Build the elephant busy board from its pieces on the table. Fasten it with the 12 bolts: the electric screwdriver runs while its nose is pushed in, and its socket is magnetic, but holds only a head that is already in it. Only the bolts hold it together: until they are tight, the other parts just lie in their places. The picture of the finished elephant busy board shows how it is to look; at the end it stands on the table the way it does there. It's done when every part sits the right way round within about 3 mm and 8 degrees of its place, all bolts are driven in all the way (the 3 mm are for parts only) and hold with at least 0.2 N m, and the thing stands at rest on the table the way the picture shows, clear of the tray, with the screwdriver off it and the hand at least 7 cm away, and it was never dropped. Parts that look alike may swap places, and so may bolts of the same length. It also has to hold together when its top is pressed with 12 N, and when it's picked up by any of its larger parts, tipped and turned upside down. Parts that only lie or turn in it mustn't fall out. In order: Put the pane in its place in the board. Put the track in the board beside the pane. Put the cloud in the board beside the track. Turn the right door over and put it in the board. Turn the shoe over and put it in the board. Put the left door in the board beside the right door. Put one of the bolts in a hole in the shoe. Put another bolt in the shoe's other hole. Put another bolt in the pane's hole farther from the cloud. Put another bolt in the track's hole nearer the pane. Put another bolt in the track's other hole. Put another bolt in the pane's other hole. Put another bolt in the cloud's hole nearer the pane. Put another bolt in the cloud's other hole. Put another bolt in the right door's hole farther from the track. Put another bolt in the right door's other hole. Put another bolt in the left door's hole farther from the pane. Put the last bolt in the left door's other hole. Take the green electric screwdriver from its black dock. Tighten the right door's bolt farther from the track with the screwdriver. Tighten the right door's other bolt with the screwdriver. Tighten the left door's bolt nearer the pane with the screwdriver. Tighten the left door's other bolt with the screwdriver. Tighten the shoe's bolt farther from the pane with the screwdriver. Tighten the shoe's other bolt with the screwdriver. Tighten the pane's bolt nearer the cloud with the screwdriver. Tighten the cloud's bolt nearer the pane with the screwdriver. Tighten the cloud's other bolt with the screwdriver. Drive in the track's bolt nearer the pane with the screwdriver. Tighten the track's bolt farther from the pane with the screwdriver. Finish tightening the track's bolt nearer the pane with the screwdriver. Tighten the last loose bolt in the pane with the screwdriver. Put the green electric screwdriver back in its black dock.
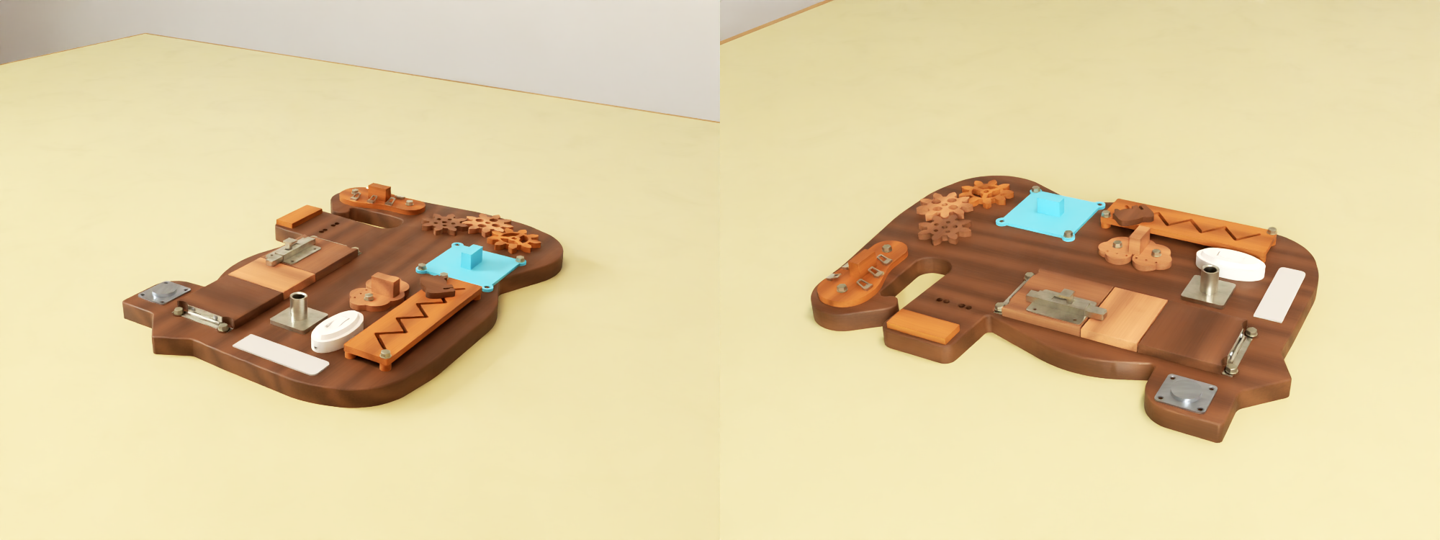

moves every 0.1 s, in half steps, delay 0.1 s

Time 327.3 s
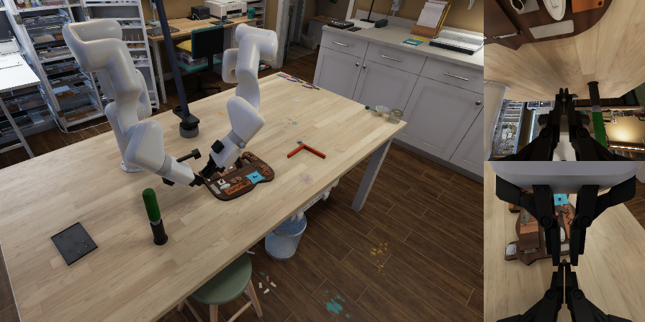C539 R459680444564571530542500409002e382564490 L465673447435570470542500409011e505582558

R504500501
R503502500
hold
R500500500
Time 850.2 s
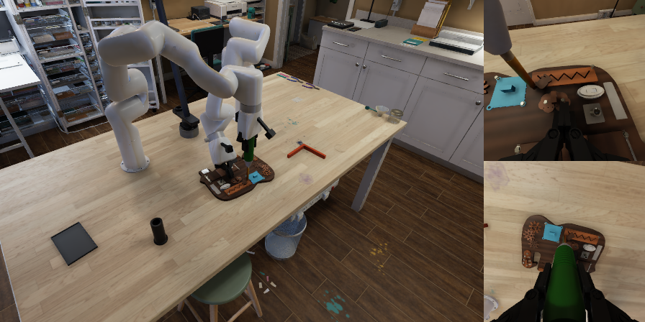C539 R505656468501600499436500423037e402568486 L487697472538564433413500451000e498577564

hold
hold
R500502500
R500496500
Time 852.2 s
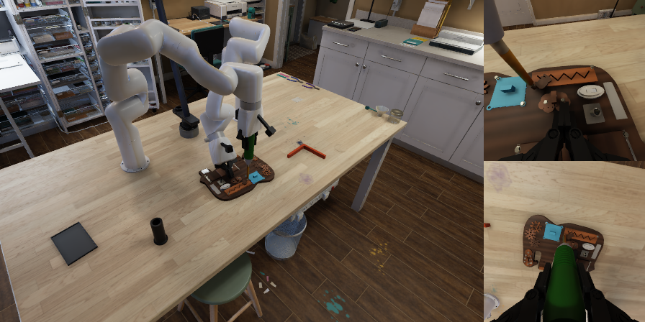C539 R505653468501600499436500423037e401568487 L487697472538564433413500451000e498577564

hold
hold
hold
hold
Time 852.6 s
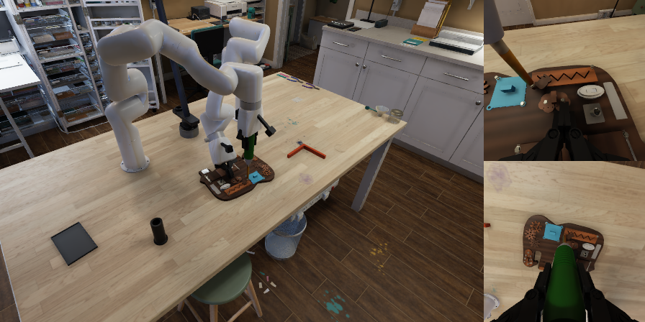C539 R505653468501600499436500423037e401568487 L487697472538564433413500451000e498577564

hold
hold
hold
hold
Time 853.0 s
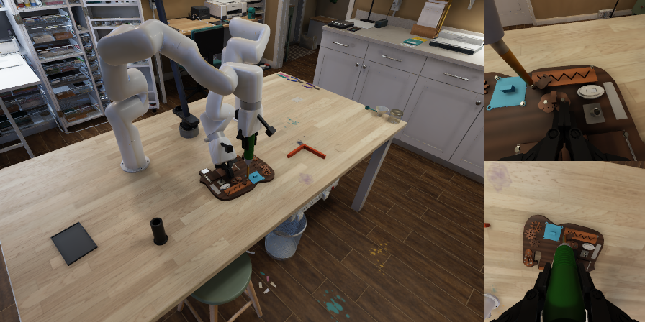C539 R505653468501600499436500423037e401568487 L487697472538564433413500451000e498577564

hold
hold
hold
hold
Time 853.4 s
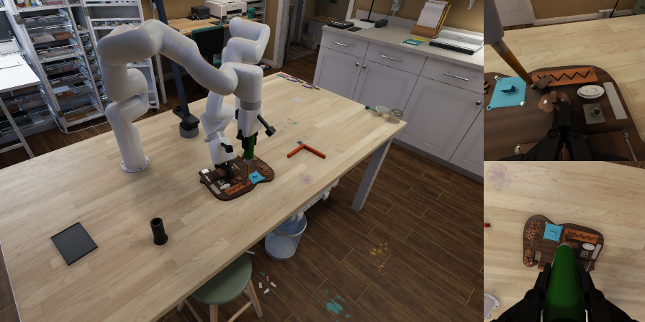C539 R505653468501600499436500423037e401568487 L487697472538564433413500451000e498577564

hold
hold
hold
hold
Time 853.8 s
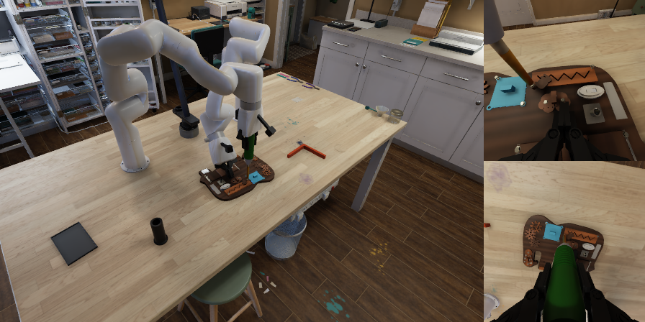C539 R505653468501600499436500423037e401568487 L487697472538564433413500451000e498577564

hold
hold
hold
hold
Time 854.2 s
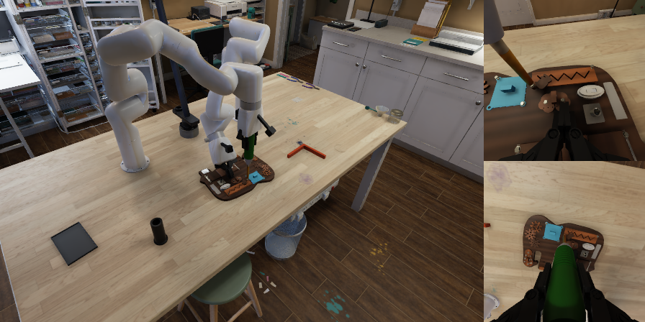C539 R505653468501600499436500423037e401568487 L487697472538564433413500451000e498577564

hold
R498494496
R487484484
R472474468
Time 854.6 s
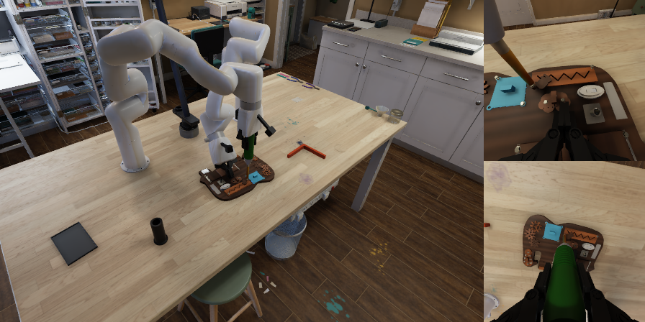C539 R504652467501600498436499423037e400568487 L487697472538564433413500451000e498577564

R454476446
R441482433
R432488425
R438486430
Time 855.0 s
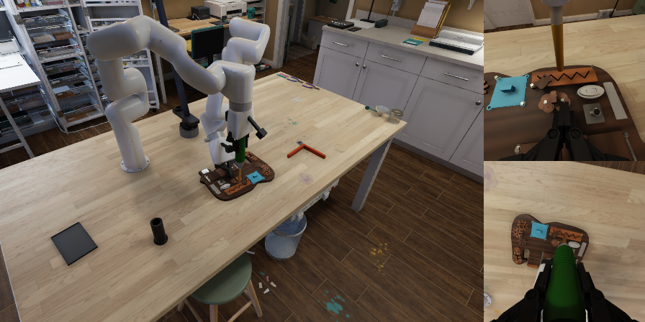C539 R491648452502600499436500423037e392565489 L487697472538564433413500451000e498577564

R456496452
R472504468
R488504486
R493500492500500500500
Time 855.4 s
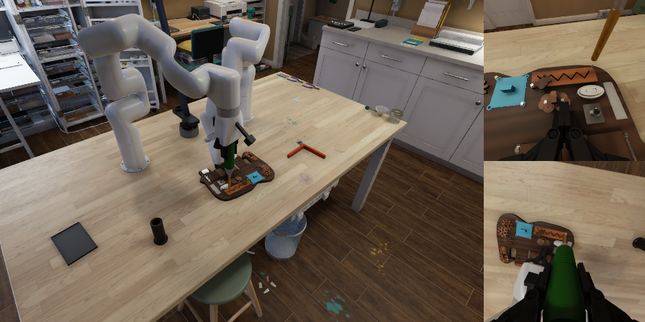C539 R486649447501600499436500423037e390565490 L487697472538564433413500451000e498577564

R497498495
hold
R498500499
hold
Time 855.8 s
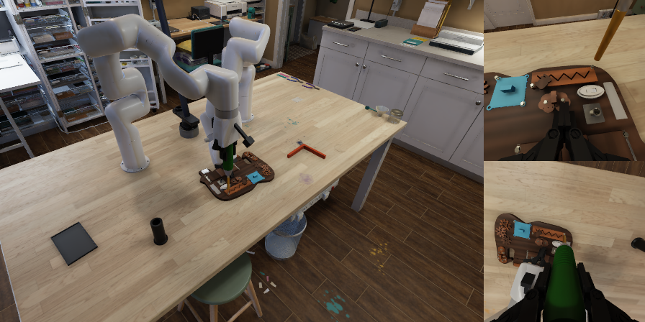C539 R486649446501600499436500423037e389565490 L487697472538564433413500451000e498577564

hold
R501496498
hold
hold
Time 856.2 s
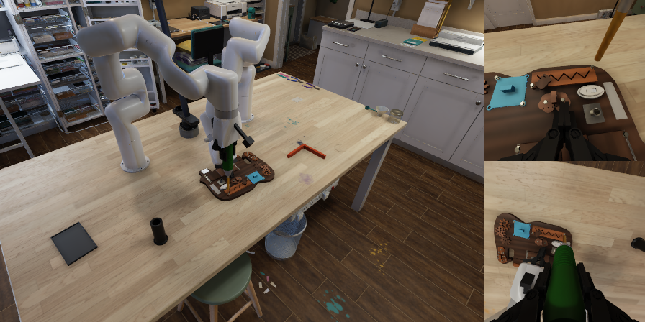C539 R486649446501600499436500423037e389565490 L487697472538564433413500451000e498577564

hold
hold
hold
hold
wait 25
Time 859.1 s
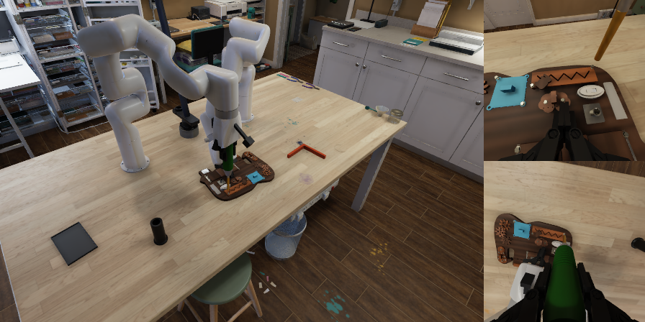C539 R486649446501600499436500423037e389565490 L487697472538564433413500451000e498577564

hold
hold
hold
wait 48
R500504500
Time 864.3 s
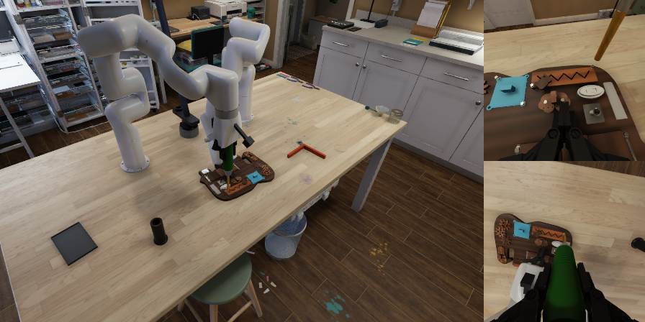C539 R486649446501600499436500423037e389565490 L487697472538564433413500451000e498577564

R503520500
R504534498
R503528500502500501500
hold
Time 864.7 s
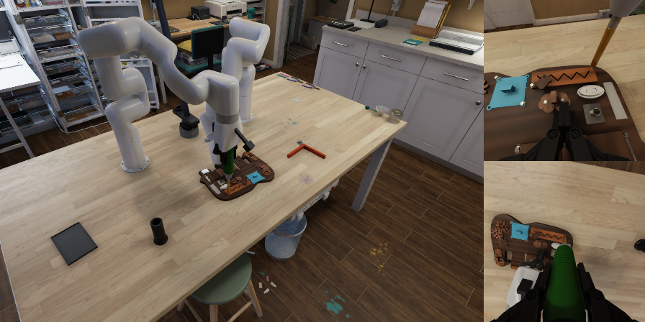C539 R486654446501600499436500423037e391565489 L487697472538564433413500451000e498577564

hold
hold
hold
hold
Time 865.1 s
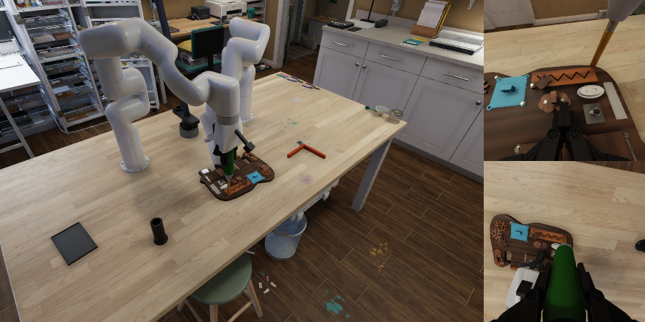C539 R486654446501600499436500423037e391565489 L487697472538564433413500451000e498577564

hold
R497502500
R496502502
R496502502
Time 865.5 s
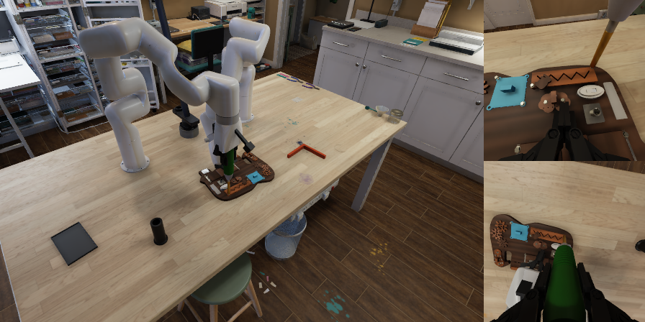C539 R486654446502600499436500423037e391565489 L487697472538564433413500451000e498577564

hold
R497502500
hold
hold
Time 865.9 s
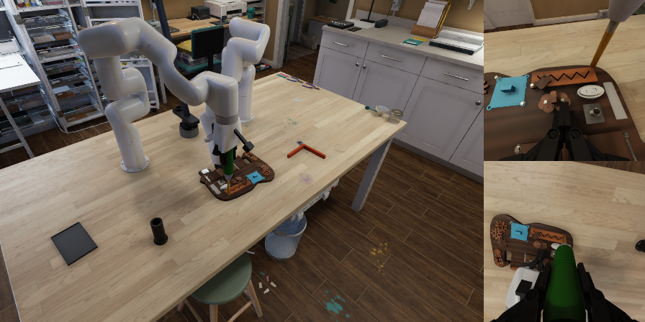C539 R486654446502600499436500423037e390565489 L487697472538564433413500451000e498577564

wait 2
R499506502
R499508502
hold
R499506502
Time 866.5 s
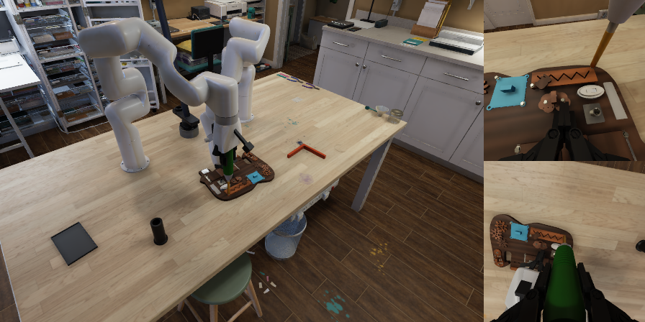C539 R486655446502600499436500423037e390565489 L487697472538564433413500451000e498577564

R499508502
hold
R497508500
R497508500
hold
R499510502
hold
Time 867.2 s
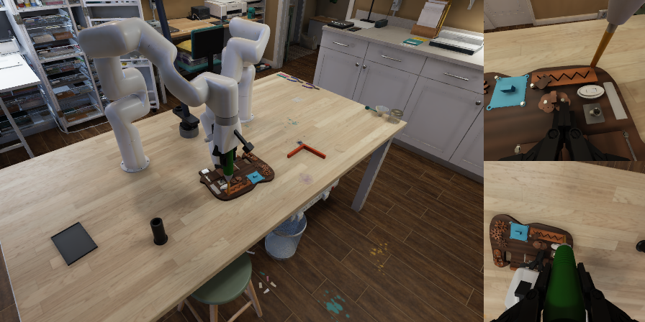C539 R486655446502600499436500423037e391565489 L487697472538564433413500451000e498577564

hold
hold
hold
hold
hold
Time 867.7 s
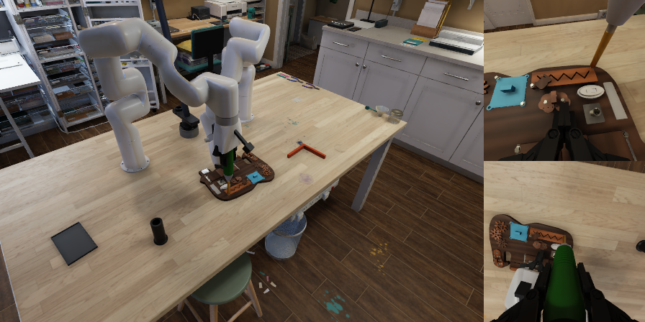C539 R486655446502600499436500423037e391565489 L487697472538564433413500451000e498577564

hold
R497510500
hold
hold
